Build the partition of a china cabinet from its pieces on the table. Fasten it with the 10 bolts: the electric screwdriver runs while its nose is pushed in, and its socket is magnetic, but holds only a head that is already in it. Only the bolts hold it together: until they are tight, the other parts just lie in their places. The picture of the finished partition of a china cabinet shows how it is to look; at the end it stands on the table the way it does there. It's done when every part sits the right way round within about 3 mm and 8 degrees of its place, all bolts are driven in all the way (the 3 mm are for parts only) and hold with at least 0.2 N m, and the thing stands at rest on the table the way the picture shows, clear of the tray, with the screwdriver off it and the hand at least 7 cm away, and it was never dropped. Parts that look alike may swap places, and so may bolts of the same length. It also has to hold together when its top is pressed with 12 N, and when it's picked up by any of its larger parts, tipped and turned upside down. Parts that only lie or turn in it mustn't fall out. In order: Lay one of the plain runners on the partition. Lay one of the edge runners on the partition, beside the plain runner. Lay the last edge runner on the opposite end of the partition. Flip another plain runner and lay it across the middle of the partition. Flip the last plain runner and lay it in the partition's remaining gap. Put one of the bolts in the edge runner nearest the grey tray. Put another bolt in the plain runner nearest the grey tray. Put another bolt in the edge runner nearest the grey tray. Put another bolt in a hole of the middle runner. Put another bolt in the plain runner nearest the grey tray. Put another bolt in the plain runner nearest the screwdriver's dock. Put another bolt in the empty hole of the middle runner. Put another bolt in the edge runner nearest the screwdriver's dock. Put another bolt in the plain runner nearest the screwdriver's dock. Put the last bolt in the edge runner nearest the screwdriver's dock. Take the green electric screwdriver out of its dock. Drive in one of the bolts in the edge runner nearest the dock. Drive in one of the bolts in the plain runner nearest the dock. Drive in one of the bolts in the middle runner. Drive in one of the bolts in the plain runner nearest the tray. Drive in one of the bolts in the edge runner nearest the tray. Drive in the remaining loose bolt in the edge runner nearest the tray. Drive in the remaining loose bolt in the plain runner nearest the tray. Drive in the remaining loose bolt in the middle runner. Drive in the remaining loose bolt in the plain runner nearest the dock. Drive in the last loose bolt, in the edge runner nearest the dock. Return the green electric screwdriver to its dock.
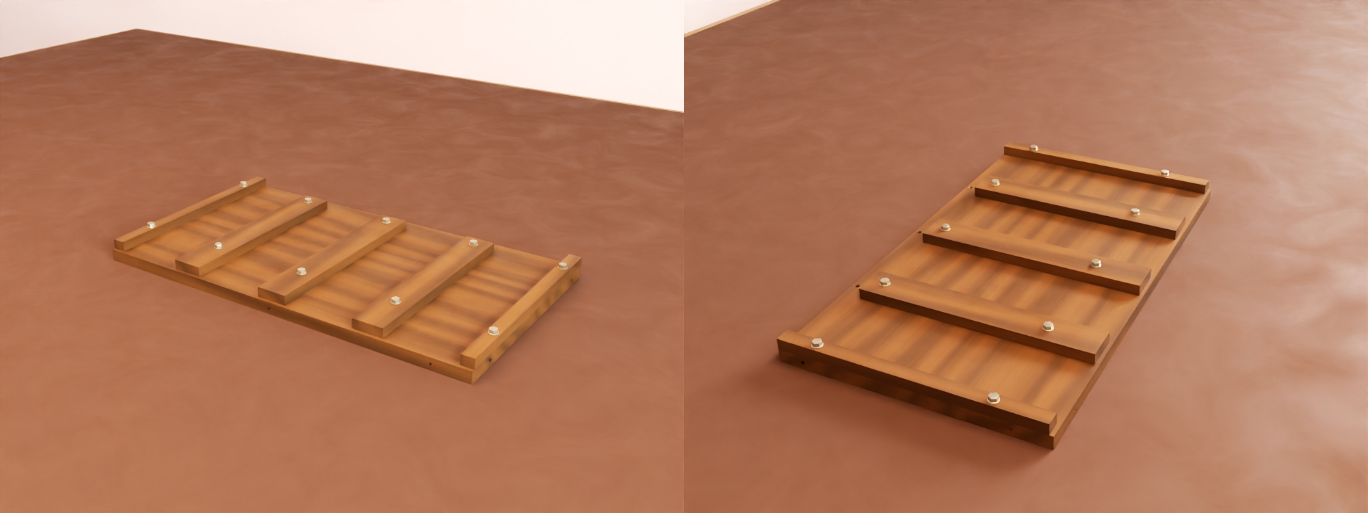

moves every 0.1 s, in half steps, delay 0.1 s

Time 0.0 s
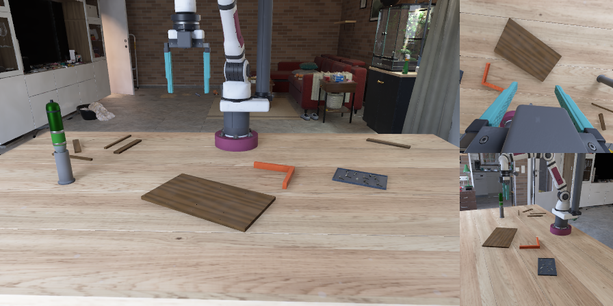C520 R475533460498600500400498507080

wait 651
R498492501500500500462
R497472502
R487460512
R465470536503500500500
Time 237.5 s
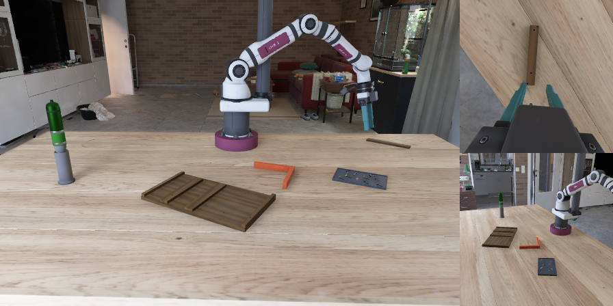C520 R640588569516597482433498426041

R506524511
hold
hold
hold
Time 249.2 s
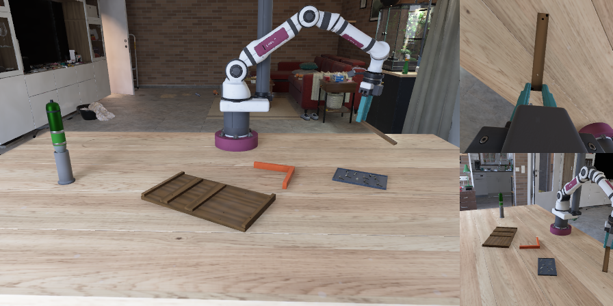C520 R624575553488599510422496438023

R454474469532516516500
R457476470531516514500
R458476471532518513500
R461478474533518510500
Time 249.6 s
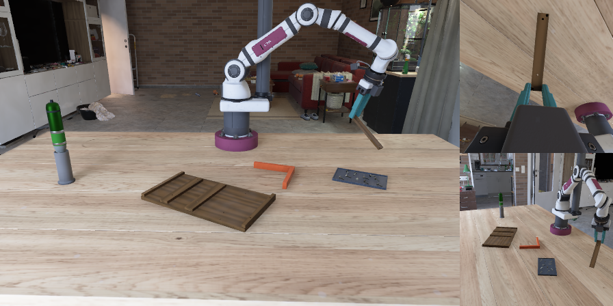C520 R614569546479592534415501447023

R462480476534518509500
R462482476533518508500
R463484478532520509500
R463484478530520507500
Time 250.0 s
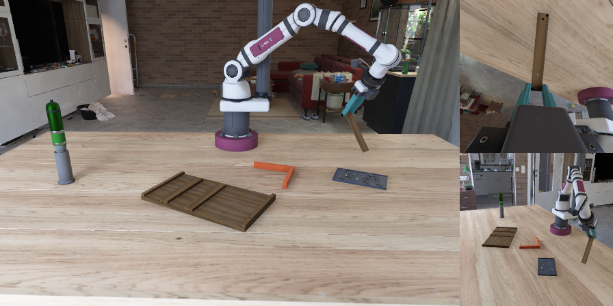C520 R606564540481579558408507461023

R464486479532520506500
R467486482532520506500
R468488484531520504500
R471490484531522504500
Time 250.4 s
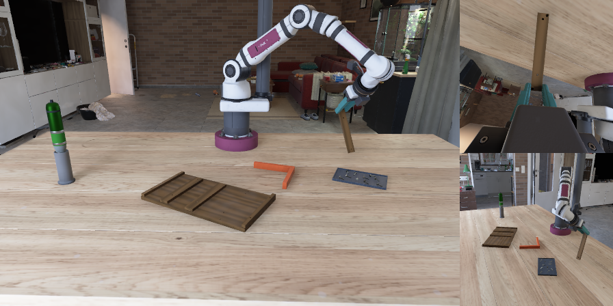C520 R599561535488562578403510478023

R474492485531522504500
R474494485530520503500
R476496485530522503500
R478498487531522504500
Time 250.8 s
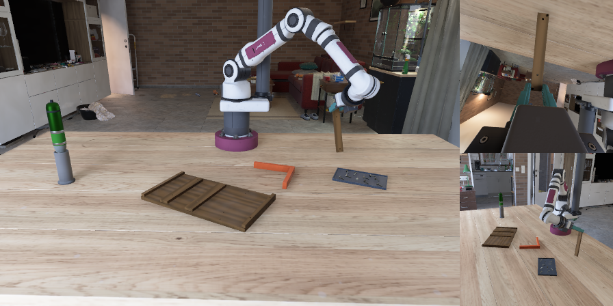C520 R593559531501542591401510496023

R478502487531522504500
R478504484530522503500
R478504484530522503500
R479506486530522503500
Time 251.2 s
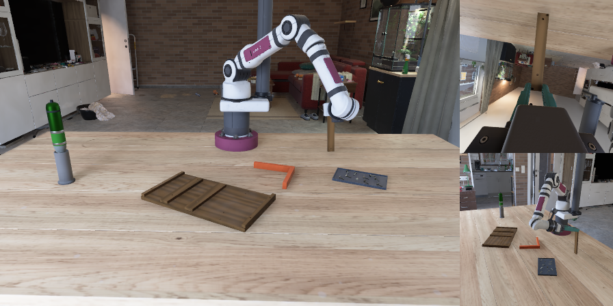C520 R588559528515524596401507514023

R477508482530524503500
R472510473527522502500
R473514460520516503500
R474516452510508500500
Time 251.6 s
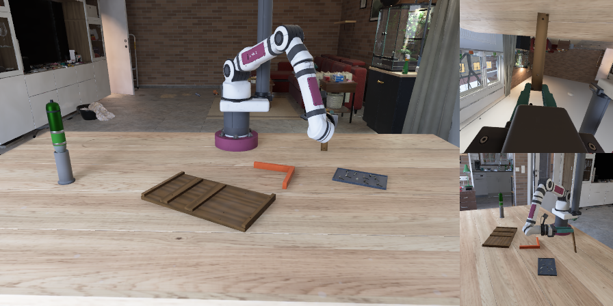C520 R582561523534500594406499534023

R477516450497502502500
R479516448485500506500
R482516449476498511500
R482518449470498513500
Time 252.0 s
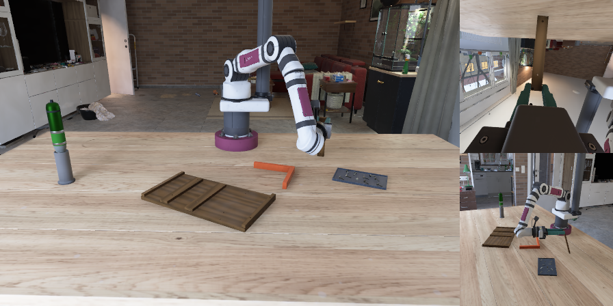C520 R577564512537501593407497537023

R480522450465500514500
R480522450464500515500
R482524453462500516500
R483528458462500516500
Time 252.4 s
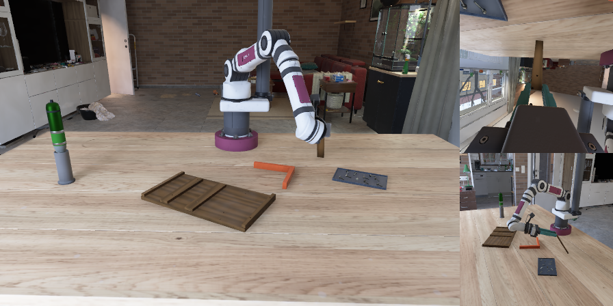C520 R573568502536523590407497538023

R484530462464500515500
R486532465464500515500
R487534470464500515500
R488536474464500515500
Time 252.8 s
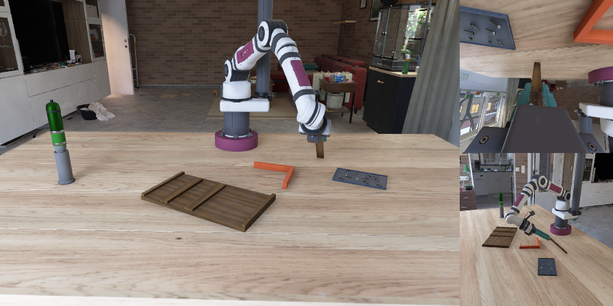C520 R570575493531553579408497539023

R489536476464500515500
R490536477465500516500
R491536482463500518500
R491536484462500516500
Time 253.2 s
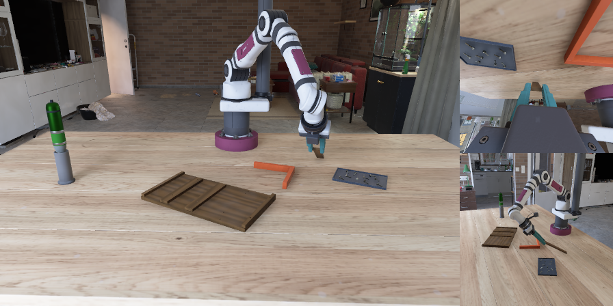C520 R567583488524575562408497540023

R493534488464500515500
R496534488464498515500
R497534490464498515500
R497534492464500515500
